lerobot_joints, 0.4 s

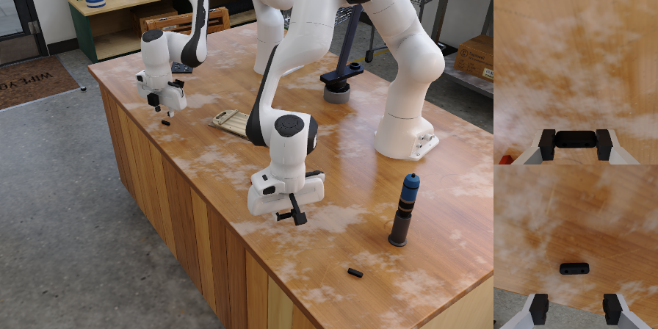R joints -1 34 15 117 -16 32 3, 632 -208 57, -1 0 -100, -37 93 0, 50. L joints 31 37 -38 125 44 32 -146, 594 457 50, 0 1 -100, 96 -28 0, 36. Camera 1173 1180 917, -43 -67 -60, -84 55 -2
{"right_j1.pos": -0.6, "right_j2.pos": 33.9, "right_j3.pos": 14.9, "right_j4.pos": 116.6, "right_j5.pos": -15.6, "right_j6.pos": 31.5, "right_j7.pos": 3.4, "right_grip.pos": 62, "left_j1.pos": 31.0, "left_j2.pos": 36.7, "left_j3.pos": -38.2, "left_j4.pos": 124.8, "left_j5.pos": 44.0, "left_j6.pos": 32.2, "left_j7.pos": -145.9, "left_grip.pos": 45}

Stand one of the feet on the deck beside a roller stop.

{"right_j1.pos": -0.6, "right_j2.pos": 33.9, "right_j3.pos": 14.9, "right_j4.pos": 116.7, "right_j5.pos": -15.7, "right_j6.pos": 31.5, "right_j7.pos": 3.5, "right_grip.pos": 62, "left_j1.pos": 44.3, "left_j2.pos": 29.3, "left_j3.pos": -41.5, "left_j4.pos": 137.0, "left_j5.pos": 44.5, "left_j6.pos": 27.7, "left_j7.pos": -131.9, "left_grip.pos": 0}
